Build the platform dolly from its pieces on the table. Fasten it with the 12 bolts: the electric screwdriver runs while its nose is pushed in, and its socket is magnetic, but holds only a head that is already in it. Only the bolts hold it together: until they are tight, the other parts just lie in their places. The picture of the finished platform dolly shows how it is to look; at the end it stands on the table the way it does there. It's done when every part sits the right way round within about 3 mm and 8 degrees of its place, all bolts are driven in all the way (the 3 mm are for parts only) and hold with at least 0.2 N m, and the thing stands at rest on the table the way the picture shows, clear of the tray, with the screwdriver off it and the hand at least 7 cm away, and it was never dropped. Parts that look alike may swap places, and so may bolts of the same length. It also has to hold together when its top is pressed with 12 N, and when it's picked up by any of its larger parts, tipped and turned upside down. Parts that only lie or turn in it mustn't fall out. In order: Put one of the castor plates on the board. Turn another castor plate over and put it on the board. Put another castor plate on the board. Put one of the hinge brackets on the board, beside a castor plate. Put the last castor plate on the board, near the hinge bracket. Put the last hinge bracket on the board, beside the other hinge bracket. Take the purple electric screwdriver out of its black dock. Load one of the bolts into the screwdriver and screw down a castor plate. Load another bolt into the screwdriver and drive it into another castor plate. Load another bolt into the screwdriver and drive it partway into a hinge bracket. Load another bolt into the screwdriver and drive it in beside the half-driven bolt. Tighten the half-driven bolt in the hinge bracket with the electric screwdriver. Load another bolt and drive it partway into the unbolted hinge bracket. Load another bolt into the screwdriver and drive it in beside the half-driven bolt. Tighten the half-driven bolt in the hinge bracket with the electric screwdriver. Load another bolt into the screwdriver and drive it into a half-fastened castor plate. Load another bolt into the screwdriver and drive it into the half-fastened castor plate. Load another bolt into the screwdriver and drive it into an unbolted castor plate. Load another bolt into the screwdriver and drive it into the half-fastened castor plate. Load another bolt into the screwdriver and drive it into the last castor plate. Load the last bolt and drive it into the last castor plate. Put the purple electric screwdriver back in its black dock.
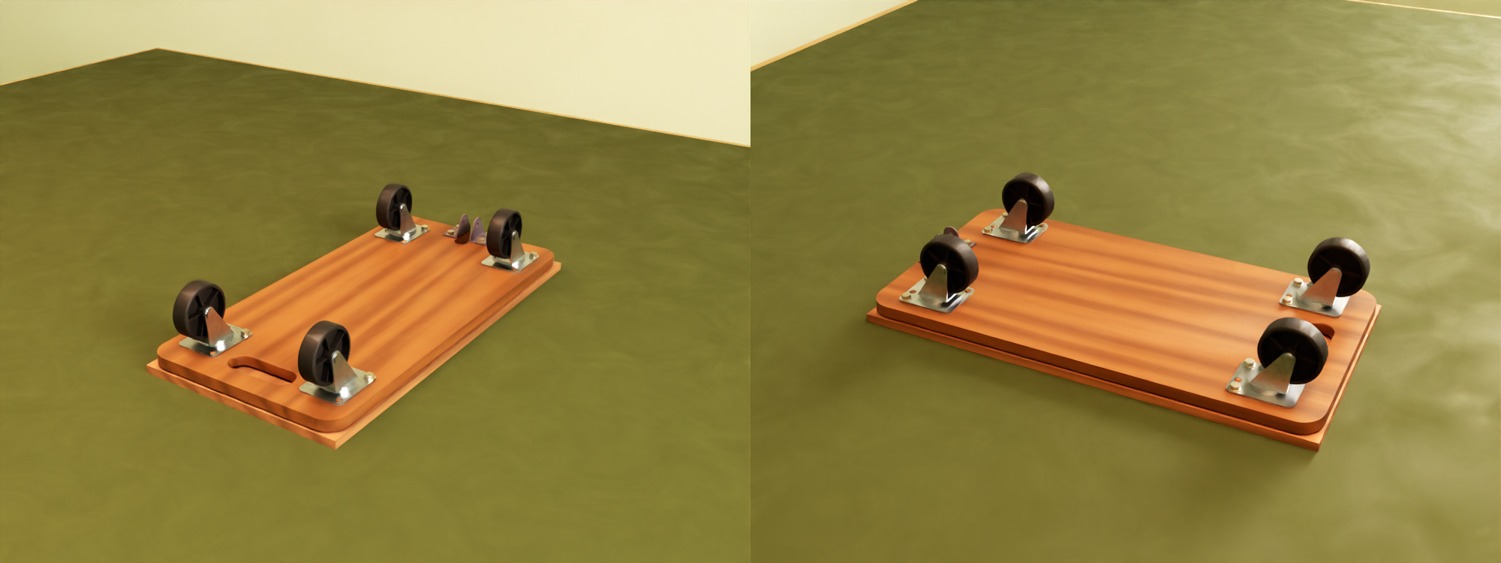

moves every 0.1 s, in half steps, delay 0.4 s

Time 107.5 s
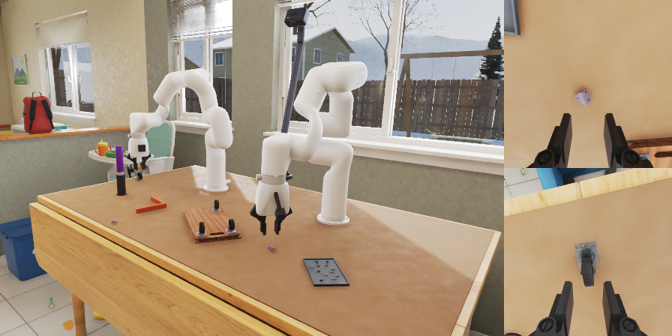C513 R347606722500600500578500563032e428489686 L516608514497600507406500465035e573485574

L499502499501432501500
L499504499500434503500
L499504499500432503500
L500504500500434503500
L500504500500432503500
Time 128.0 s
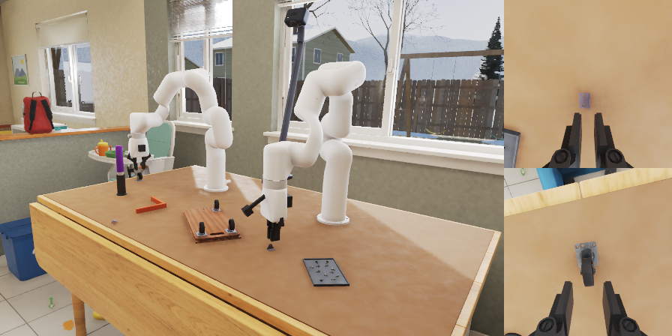C513 R347606722500600500578500563032e428489686 L519615517501600498460502592013e569486575

L499506499
hold
L500500500
hold
L500500500500500500487
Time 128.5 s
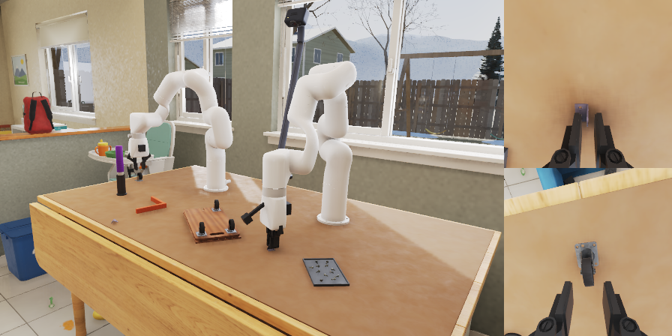C513 R347606722500600500578500563032e428489686 L519621517501600498460502592013e564487575

hold
hold
hold
hold
hold
hold
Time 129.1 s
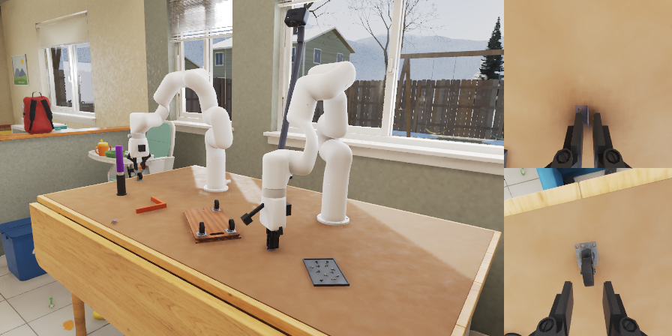C513 R347606722500600500578500563032e428489686 L519621517501600498460502592001e564487575

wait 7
L500498500
L499482499
L496460499
L489448509500496500500
L483444522500488500500
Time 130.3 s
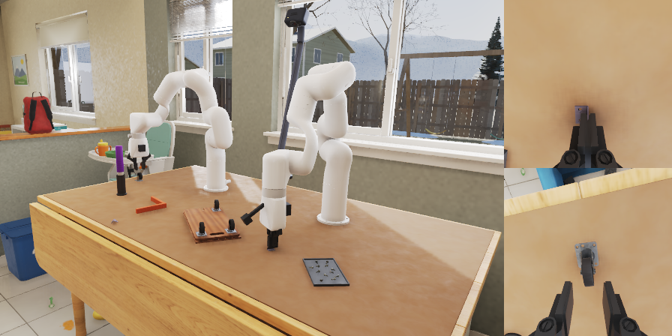C513 R347606722500600500578500563032e428489686 L519621517501600498460502592000e564487575

L468448544501478499500
L454454563501468499500
L440460578501464499500e529498504
L434462578500462500500
L429468584500460500500
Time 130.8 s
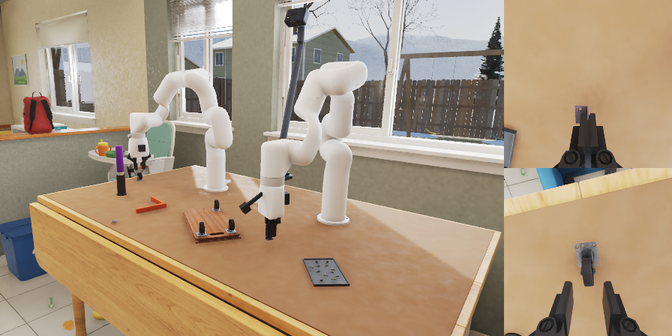C513 R347606722500600500578500563032e428489686 L516609520500600498454502589000e579485577

L432480584501460499500
L433490588503460500500
L436494585501458501500
L439498579500458500500
L437500578500460500500
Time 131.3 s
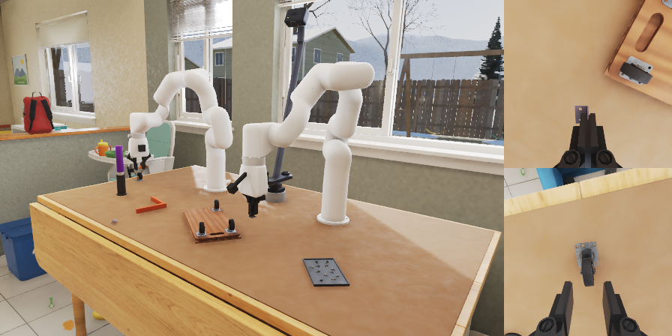C513 R347606722500600500578500563032e428489686 L499599541501600498426502568000e580484579

L437500581500460500500
L436498585501458501500
L437498581500458500500
L435500581500458500500
L434504578499460501500
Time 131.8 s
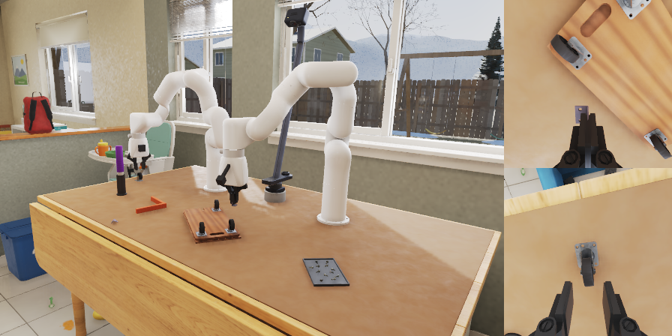C513 R347606722500600500578500563032e428489686 L481598564502600499406502534000e569485583

L432508578500460503500
L433512583501460501500e444524538
L439514579501462501500
L454526566500470500500
L470540543500480500500
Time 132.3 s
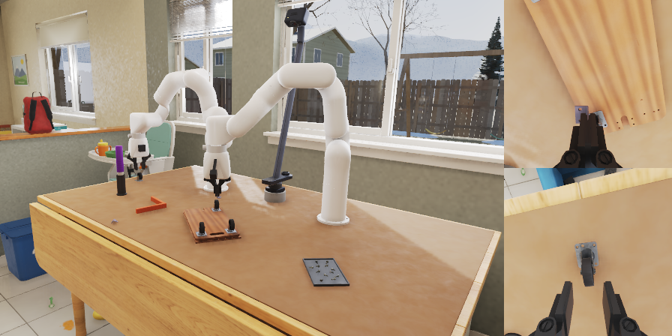C513 R347606722500600500578500563032e429489686 L464599586502600500400502495000e555489589

L485544519499490501500
L493538507500496503500
L499522501
hold
hold
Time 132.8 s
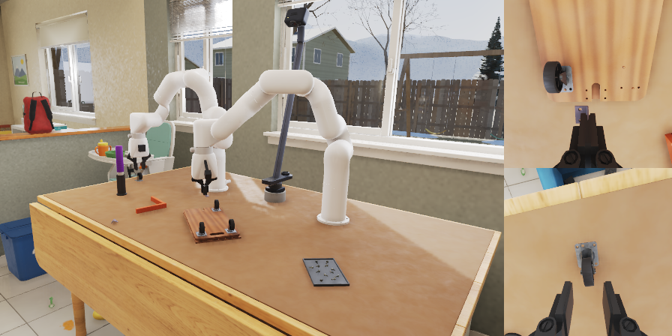C513 R347606722500600500578500563032e428489686 L451606603502600501405502469000e543496597

hold
hold
hold
hold
L500500500
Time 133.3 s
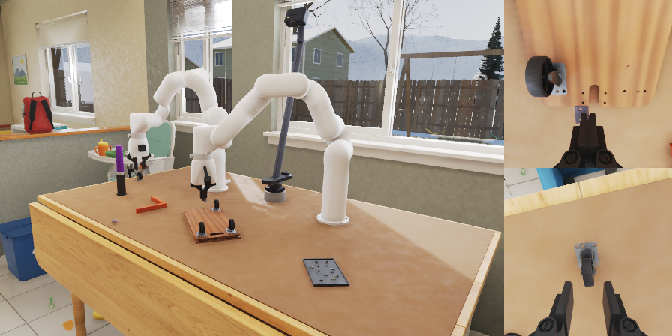C513 R347606722500600500578500563032e428489686 L451610603501600501405501468000e542497597

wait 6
L500506497
L500510497
L500512497
L497508500
L499510499
L501510499
L501510499
L500510500
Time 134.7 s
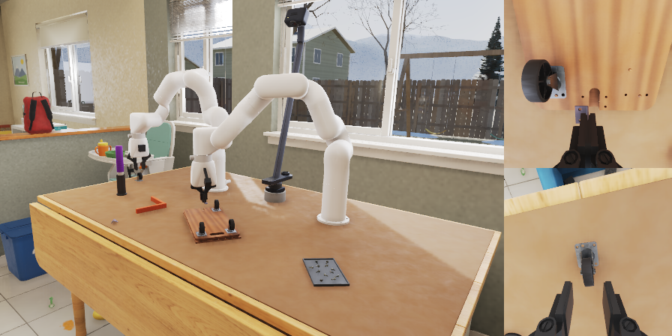C513 R347606722500600500578500563032e428489686 L451612603501600501405501468000e541498598

L499510499
L500510497
L501510496
L500506497
L500506500
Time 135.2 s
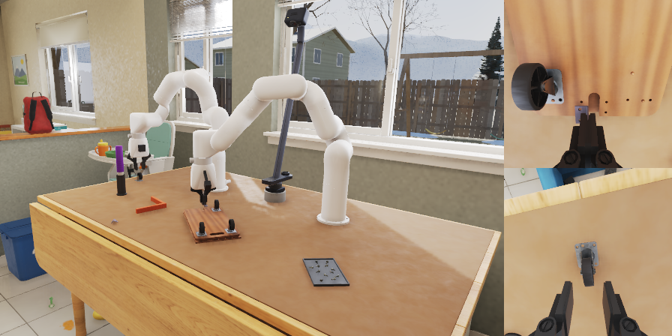C513 R347606722500600500578500563032e428489686 L451614603501600501405501468000e540498598

L500504500
L501504501
L500504500
L499506501
L500500500
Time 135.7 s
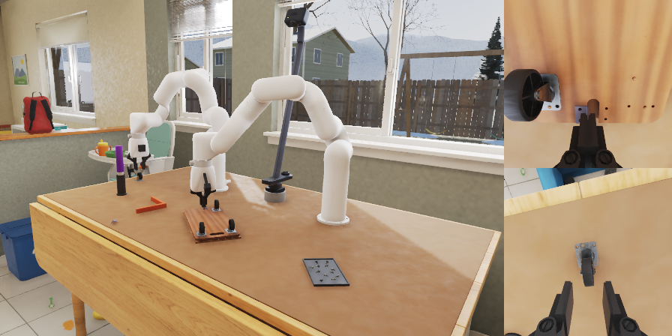C513 R347606722500600500578500563032e428489686 L451617602501600501405501468000e539499598

hold
hold
hold
hold
hold
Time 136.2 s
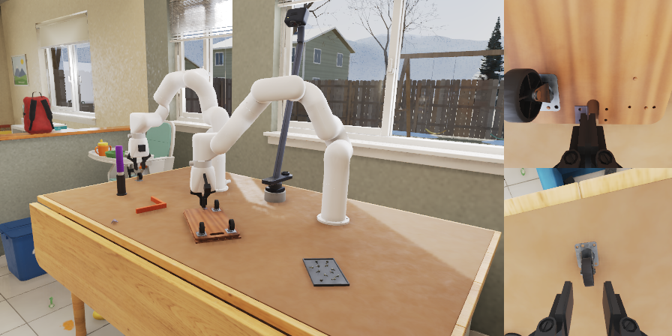C513 R347606722500600500578500563032e428489686 L451617602501600501405501468000e539499598

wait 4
L500500500500500500514
hold
hold
hold
L499500501500500500490
hold
hold
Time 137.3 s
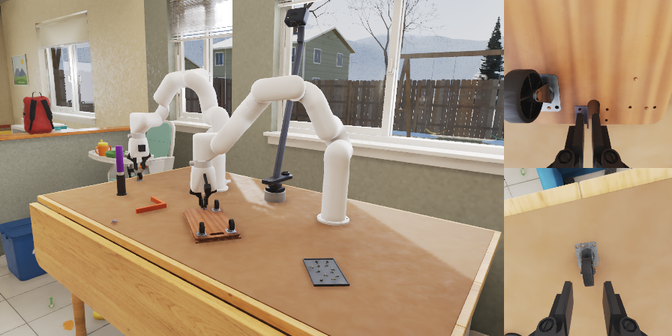C513 R347606722500600500578500563032e428489686 L451617602501600501405501468018e539499598

hold
hold
hold
hold
hold
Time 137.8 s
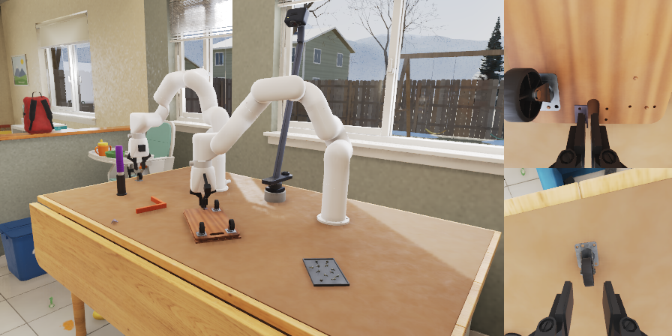C513 R347606722500600500578500563032e428489686 L451617602501600501405501468006e539499598

hold
L501494499
L501476499
L503456497500500500506
L509446490500498500500
L524446473500492500500
L541458448500484500500
L555468428500478500500
L561476418499476499500
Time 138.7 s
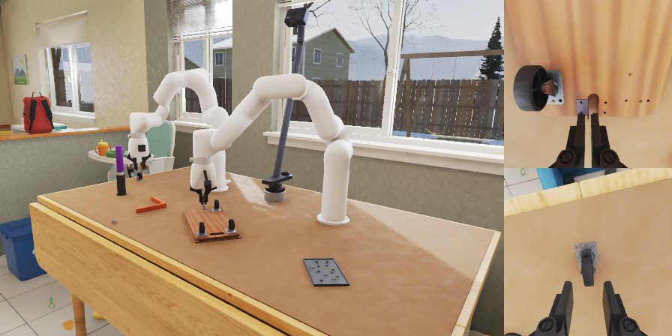C513 R347606722500600500578500563032e428489686 L451610602501600501405501468008e543496597

L561474421500476500500
L563478419500474500500
L562482413499472499500
L564490420500476497500
L565494416501476499500
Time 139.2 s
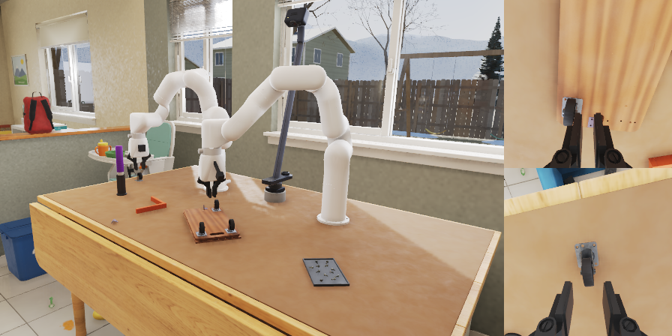C513 R347606722500600500578500563032e428489686 L464600585500600501412500452012e559488588

L565494413500474500500
L561494418499474499500
L561498415499474499500
L562498413500474500500
L562498416500474500500
